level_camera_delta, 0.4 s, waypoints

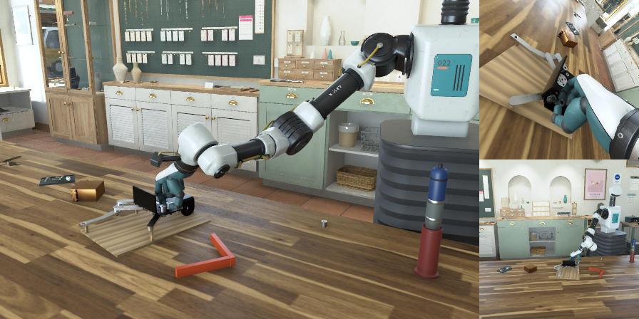R -182 418 1023, 0 100 1, -69 -1 72, 4, tips 18 33 106, 18 59 108, 7 44 64, -10 42 57, -21 41 52. Base. Camera 474, 0 27 96, 100 0 0

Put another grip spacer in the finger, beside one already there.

R500502500500500500496t500502499i501495497m500500500r500500500l500500500 B500500500
